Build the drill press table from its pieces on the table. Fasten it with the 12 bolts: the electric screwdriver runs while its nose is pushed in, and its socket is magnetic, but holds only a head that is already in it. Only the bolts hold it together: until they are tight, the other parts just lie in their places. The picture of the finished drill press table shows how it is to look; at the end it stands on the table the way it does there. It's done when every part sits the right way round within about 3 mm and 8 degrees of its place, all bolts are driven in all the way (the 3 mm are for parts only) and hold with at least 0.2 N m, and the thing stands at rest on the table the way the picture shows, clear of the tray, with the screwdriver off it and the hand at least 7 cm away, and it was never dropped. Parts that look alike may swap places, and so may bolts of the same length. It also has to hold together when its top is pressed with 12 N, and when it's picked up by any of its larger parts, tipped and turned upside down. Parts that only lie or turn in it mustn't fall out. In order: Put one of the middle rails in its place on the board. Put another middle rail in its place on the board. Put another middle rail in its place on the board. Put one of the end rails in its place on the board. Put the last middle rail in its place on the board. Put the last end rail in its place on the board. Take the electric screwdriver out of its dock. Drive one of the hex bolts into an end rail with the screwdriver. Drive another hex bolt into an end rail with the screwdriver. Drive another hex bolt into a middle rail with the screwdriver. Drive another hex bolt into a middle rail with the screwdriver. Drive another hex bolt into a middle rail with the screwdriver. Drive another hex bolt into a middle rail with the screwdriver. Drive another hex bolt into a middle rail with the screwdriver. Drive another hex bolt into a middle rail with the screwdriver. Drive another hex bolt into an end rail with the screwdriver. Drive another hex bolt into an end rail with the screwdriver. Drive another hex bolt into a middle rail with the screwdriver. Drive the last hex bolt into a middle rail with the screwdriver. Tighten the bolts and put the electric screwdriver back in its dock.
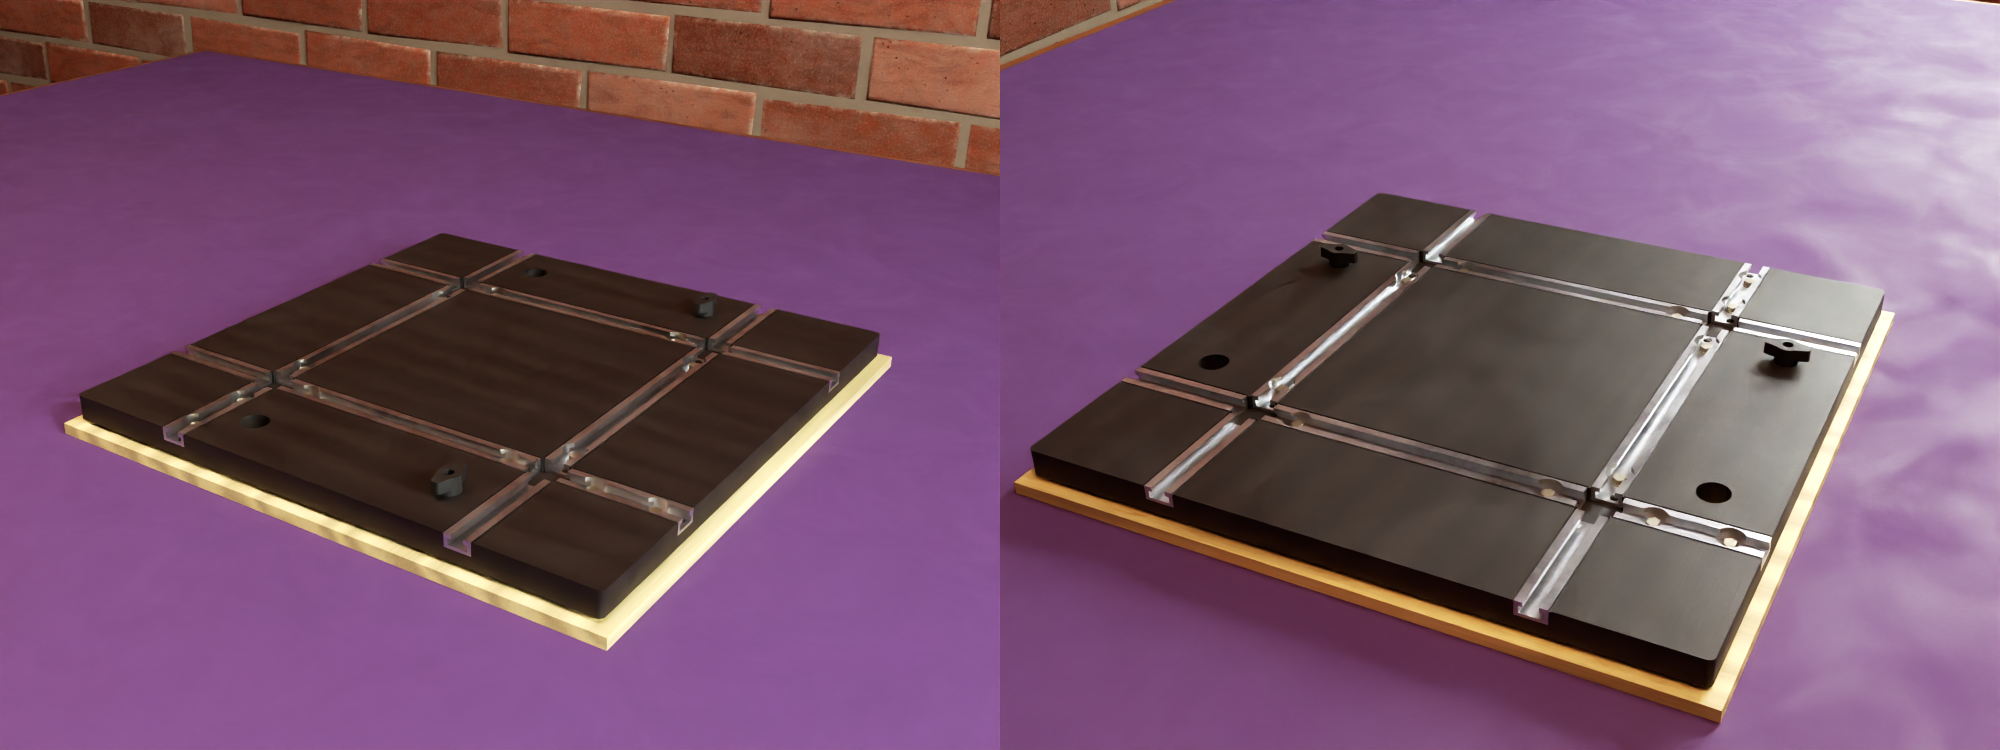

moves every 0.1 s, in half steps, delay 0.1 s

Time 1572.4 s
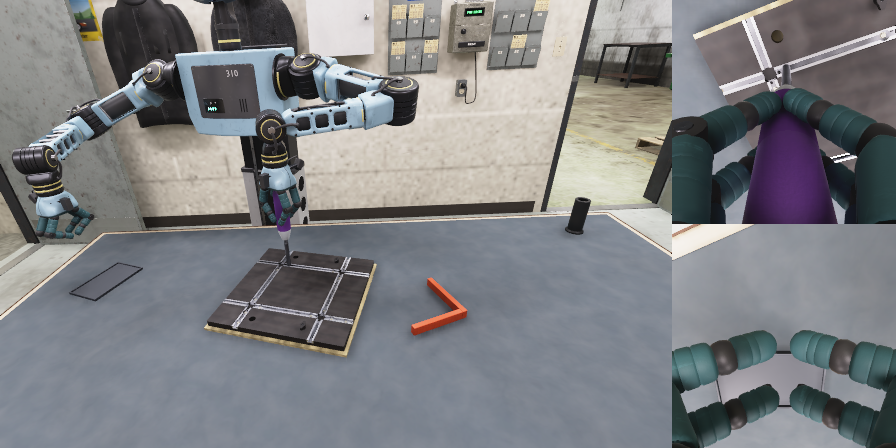C527 R316609462499600499536501593006t519489609i519511609m481511609r481489609e306546537 L463595448499600501581502442000t521507628i519491629m481490629r481514631e536532469

L502510502
L502512502
hold
hold
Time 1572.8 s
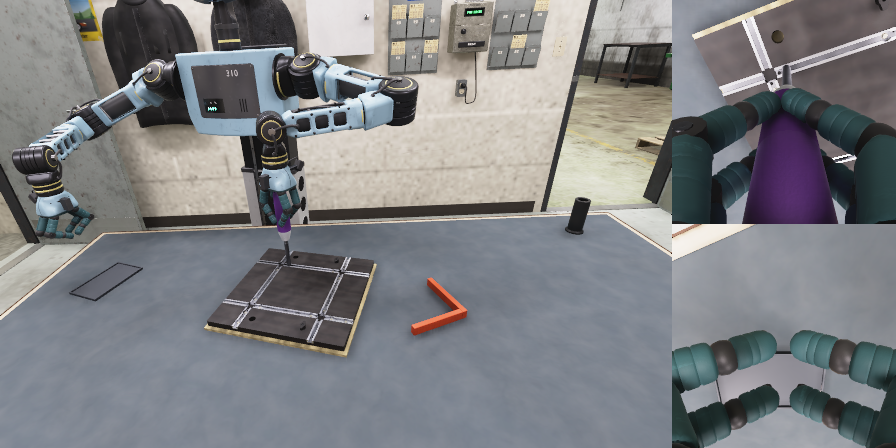C527 R316609462499600499536501593006t519489609i519511609m481511609r481489609e306546537 L463595449499600501581502442000t521506627i519490629m481491629r481515631e536532470

Lt497493497
hold
hold
hold
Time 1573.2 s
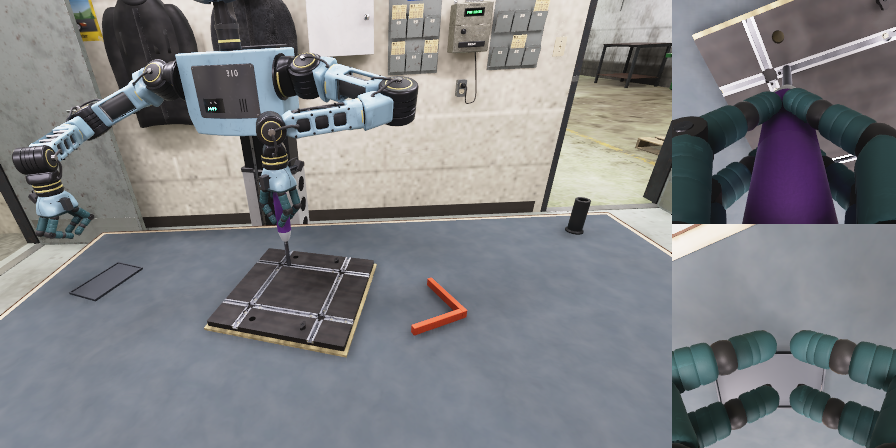C527 R316609462499600499536501593006t519489609i519511609m481511609r481489609e306546537 L463596449498600501581502442000t521507628i519491629m481491629r481514631e536532470

hold
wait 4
Li500517491m500517491r500478489
Lt497496499i500511495m500512495r500483493
Lt497499500i500507497m500508497r500488495
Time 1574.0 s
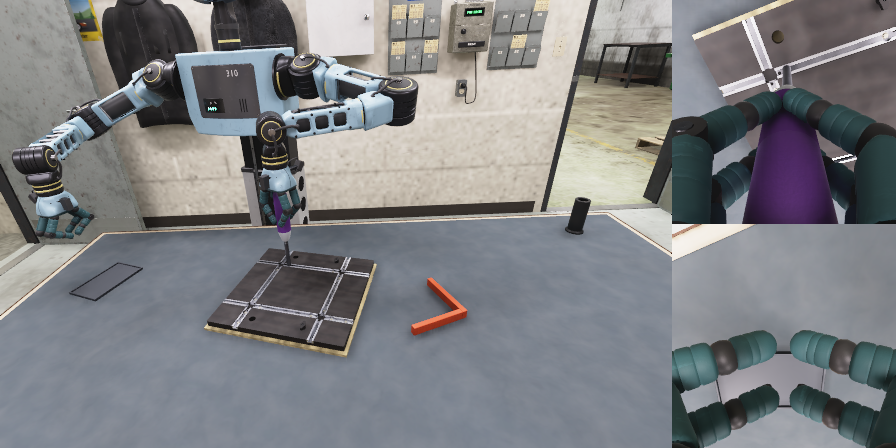C527 R316609462499600499536501593006t519489609i519511609m481511609r481489609e306546537 L463596449499600501581502442000t521507628i519491629m481491629r481514631e536532470

Lt497501501i500504499m500505498r500491497
Lt498502500i500502499m500503498r500493497
Lt498503501i500501500m500502499r500494498
Li500500499m500501500r500495499
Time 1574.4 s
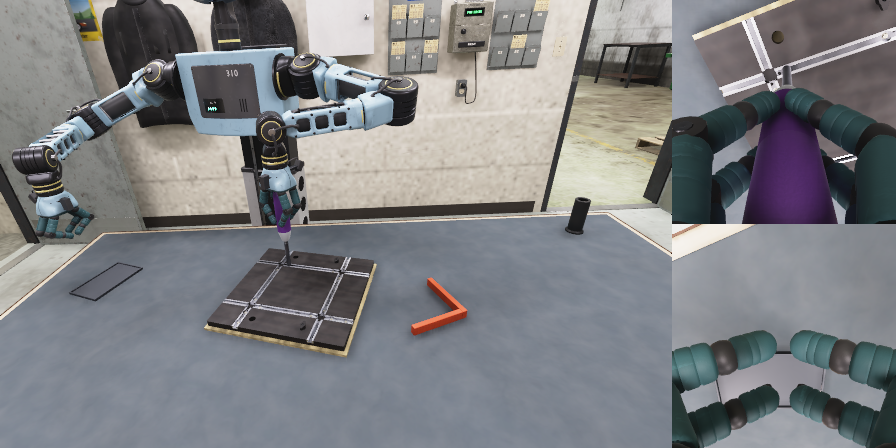C527 R316609462499600499536501593006t519489609i519511609m481511609r481489609e306546537 L463596449499600501581502442002t521508629i519490630m481489630r481515631e536532470

Li500499500r500496499
Lt498503501m500500499
Lm500499500r500497499
Lt498504502i500499501
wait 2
L502508500t498500500i500505498m500506498r500491497
Lt498495497i500513494m500514494r500483492
Lt498490495i500519490m500520490r500476488
hold
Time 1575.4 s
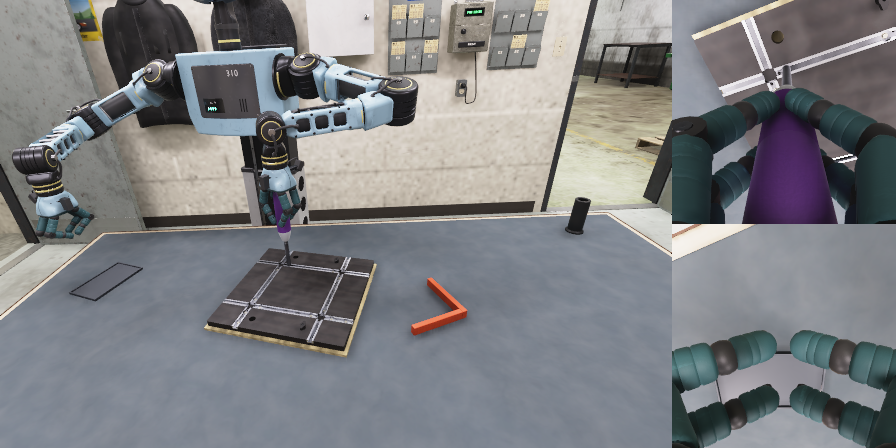C527 R316609462499600499536501593006t519489609i519511609m481511609r481489609e306546537 L463596448499600501581501442002t521508629i519490630m481489630r481515631e536532469

L502504502
L502500502
L504492503
L504480503
